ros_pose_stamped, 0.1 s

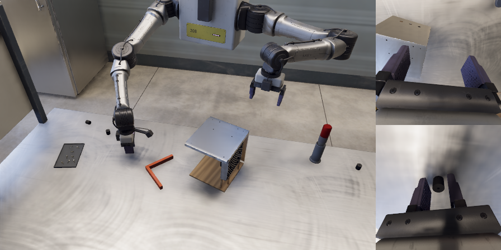R 641 -113 24, 0 1 -100, 86 50 0, 32. L 421 401 320, 0 0 -100, 0 100 0, 94. Base. Camera 1382 562 960, -68 -35 -64, -45 89 -1
right_pose: {position: {x: 0.6408, y: -0.1134, z: 0.0239}, orientation: {x: -0.498, y: -0.867, z: -0.003, w: 0.001}}
right_gripper: {position: 0.0323}
left_pose: {position: {x: 0.4210, y: 0.4009, z: 0.3200}, orientation: {x: 0.002, y: -1.000, z: 0.002, w: 0.002}}
left_gripper: {position: 0.0940}
base: {forward: 0.0000, left: 0.0000, turn_left: 0.000}

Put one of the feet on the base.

right_pose: {position: {x: 0.6408, y: -0.1135, z: 0.0240}, orientation: {x: -0.500, y: -0.866, z: -0.001, w: 0.000}}
left_pose: {position: {x: 0.4207, y: 0.4008, z: 0.3203}, orientation: {x: 0.001, y: -1.000, z: 0.002, w: 0.002}}
base: {forward: 0.0002, left: 0.0000, turn_left: 0.000}
